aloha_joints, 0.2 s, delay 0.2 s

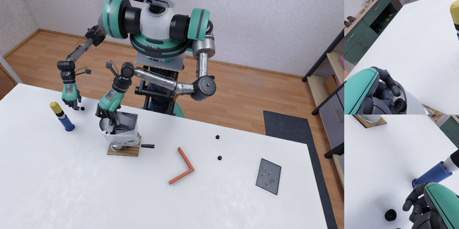R joints -25 42 26 123 58 -62 -16, 381 -364 24, 0 0 -100, 94 34 0, 18, tips 17 24 107, 17 70 108, 6 44 74, -10 40 66, -22 40 59. L joints 72 16 -64 104 41 -83 44, 499 -90 191, 3 -3 -100, -87 50 -5, 18, tips 17 -24 106, 17 -70 108, 6 -44 74, -10 -40 66, -21 -39 60. Torso joints 227. Base. Camera 925 245 851, -60 -9 -80, -22 97 5
[1.262, 0.283, -1.120, 1.809, 0.708, -1.453, 0.768, 0.19, 0.017, -0.024, 0.106, 0.017, -0.070, 0.108, 0.006, -0.044, 0.074, -0.010, -0.040, 0.066, -0.021, -0.039, 0.060, -0.431, 0.737, 0.446, 2.154, 1.020, -1.083, -0.274, 0.19, 0.017, 0.024, 0.107, 0.017, 0.070, 0.108, 0.006, 0.044, 0.074, -0.010, 0.040, 0.066, -0.022, 0.040, 0.059, 0.227, 0.000, 0.000, 0.000]

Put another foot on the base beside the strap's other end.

[1.262, 0.283, -1.120, 1.809, 0.708, -1.453, 0.768, 0.19, 0.017, -0.024, 0.107, 0.017, -0.070, 0.107, 0.007, -0.044, 0.073, -0.010, -0.040, 0.066, -0.021, -0.039, 0.060, -0.404, 0.721, 0.356, 2.126, 0.953, -1.032, -0.258, 0.19, 0.017, 0.024, 0.107, 0.017, 0.070, 0.108, 0.006, 0.044, 0.073, -0.010, 0.040, 0.066, -0.021, 0.040, 0.059, 0.227, 0.000, 0.000, 0.000]
